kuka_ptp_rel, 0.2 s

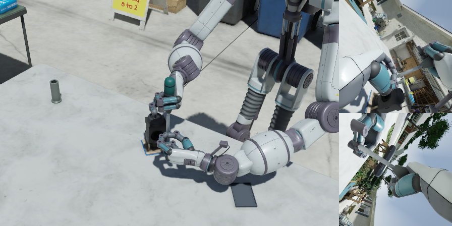R joints 37 17 -44 101 -19 -28 -39, 796 48 325, 98 -18 0, 18 98 4, 0, tips 48 76 129, 29 48 84, 8 47 83. L joints 33 24 -30 67 137 -49 -8, 719 64 170, -17 -98 14, -98 18 7, 0, tips 23 -53 132, 28 -66 135, 9 -56 79. Torso joints 564. Base. Camera 1482 913 1112, -54 -59 -60, -76 64 5

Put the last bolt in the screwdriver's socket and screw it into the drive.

R: PTP_REL {A1 0.09, A2 0.03, A3 -0.05, A4 0.09, A5 0.11, A6 -0.14, A7 -0.03}
L: PTP_REL {A1 0.06, A2 -0.03, A3 0.12, A4 -0.42, A5 0.06, A6 -0.35, A7 -0.18}
